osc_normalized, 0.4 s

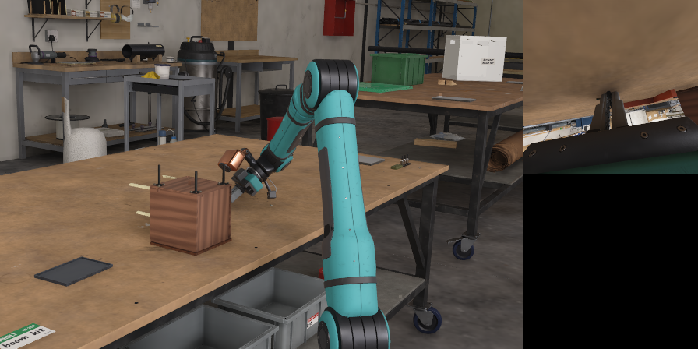R 672 -365 15, 43 65 -62, -83 55 0, 6. Base. Camera -501 1337 555, 51 -83 -21, -85 -53 3

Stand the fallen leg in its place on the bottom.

[-0.010, 0.045, 0.216, -0.181, 0.060, 0.007, 1.00, 0.000, 0.000, 0.000]
